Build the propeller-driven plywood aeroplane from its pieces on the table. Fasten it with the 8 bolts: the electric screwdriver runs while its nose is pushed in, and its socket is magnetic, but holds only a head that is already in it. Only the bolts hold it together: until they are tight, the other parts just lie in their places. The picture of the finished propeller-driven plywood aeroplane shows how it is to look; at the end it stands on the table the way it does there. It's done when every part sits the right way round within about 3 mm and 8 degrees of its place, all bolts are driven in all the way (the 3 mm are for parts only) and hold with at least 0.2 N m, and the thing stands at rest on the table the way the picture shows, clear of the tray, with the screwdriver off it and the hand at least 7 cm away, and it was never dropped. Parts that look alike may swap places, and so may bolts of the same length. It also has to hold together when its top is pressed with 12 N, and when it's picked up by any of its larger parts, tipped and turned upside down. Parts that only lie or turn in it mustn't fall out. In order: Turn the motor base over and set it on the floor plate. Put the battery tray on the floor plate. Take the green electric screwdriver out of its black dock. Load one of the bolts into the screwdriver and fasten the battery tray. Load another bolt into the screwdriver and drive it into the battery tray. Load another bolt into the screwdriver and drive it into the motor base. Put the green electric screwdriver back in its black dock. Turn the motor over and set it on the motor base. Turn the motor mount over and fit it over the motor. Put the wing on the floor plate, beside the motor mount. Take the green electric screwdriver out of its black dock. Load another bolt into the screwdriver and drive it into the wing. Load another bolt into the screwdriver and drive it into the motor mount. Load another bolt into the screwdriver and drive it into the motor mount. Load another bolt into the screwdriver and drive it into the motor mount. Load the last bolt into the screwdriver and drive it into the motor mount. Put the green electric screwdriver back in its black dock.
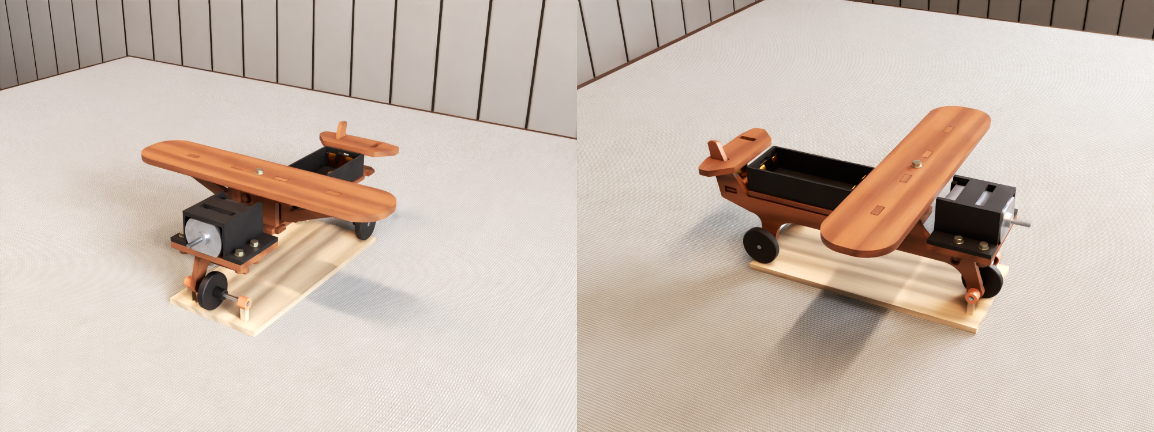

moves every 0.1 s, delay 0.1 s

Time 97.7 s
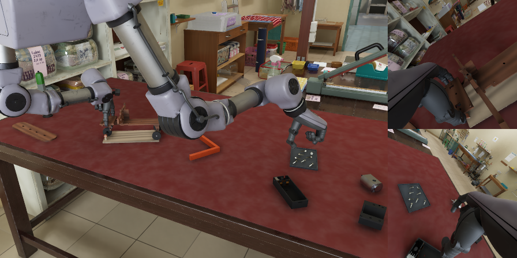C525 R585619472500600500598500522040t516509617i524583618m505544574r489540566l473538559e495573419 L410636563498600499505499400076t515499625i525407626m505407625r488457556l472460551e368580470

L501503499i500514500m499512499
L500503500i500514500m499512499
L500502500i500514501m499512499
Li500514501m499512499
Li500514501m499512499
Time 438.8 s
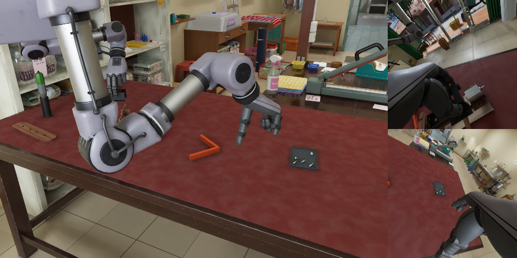C525 R542598445500600500584500555096t515488623i526606624m505606625r489540566l473538559e456580397 L418609569499600500495500600042t516482624i523425625m505425625r488457555l472460551e354557551

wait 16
L495503496
L489508492
L481514486t502473494
L477518483500501499500i500513498
L480521485i500513498
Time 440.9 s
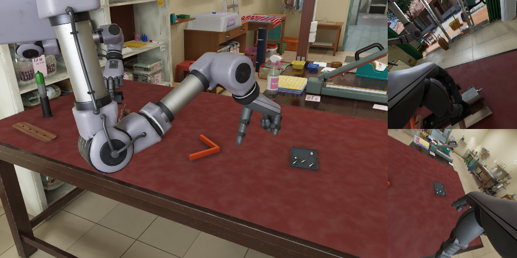C525 R542598445500600500584500555096t515488623i526606624m505606625r489540566l473538559e455580397 L413613566499600501495499600042t515482624i523425625m505425625r488457555l472460551e347554549

L487522491
L496518497i500513497
L499514499
L499508500
hold
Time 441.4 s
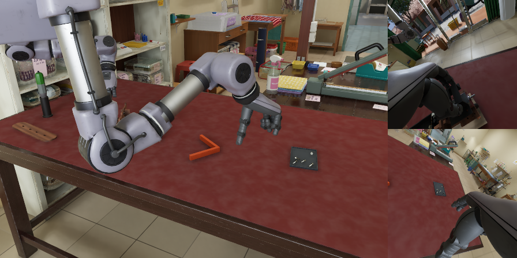C525 R542598445500600500584500555096t515488623i526606624m505606625r489540566l473538559e455580397 L409621562500600500496500600042t515482625i523425625m505425625r488457555l472460551e345557544

L500501500501500500500
hold
hold
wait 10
L500501501
L500503501
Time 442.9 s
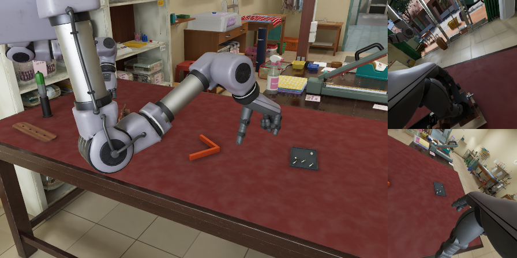C525 R542598445500600500584500555096t515488623i526606624m505606625r489540566l473538559e455580397 L409622562500600501496499600042t515482625i523425625m505425625r488457555l472460551e346558543

L500505501
L500506500
L500506500
L500506500i500513498
L500506500i500513498
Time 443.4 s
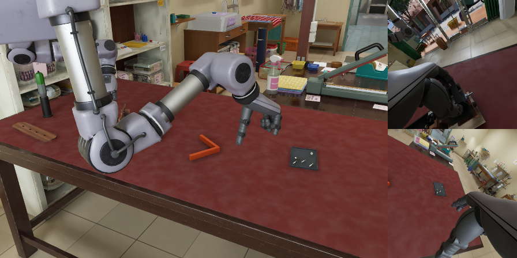C525 R542598445500600500584500555096t515488623i526606624m505606625r489540566l473538559e455580397 L408625562500600501496499600042t515482625i523425625m505425625r488457555l472460551e347560542

L500506500
L500506500i500513497
L500506500i500513497
L500505500i500513497
L500504500
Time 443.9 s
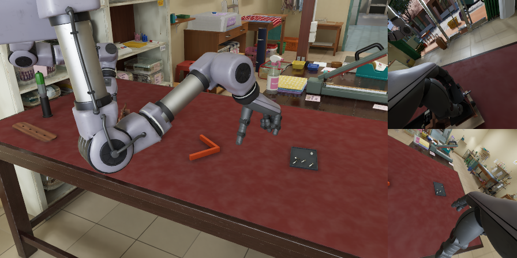C525 R542598445500600500584500555096t515488623i526606624m505606625r489540566l473538559e455580397 L408628562500600501496499600042t515482625i523425625m505425625r488457555l472460551e349562540

L500504500i500513498
L500505500i500513498
L500505500
L500505500i500513497
L500504501i500513497
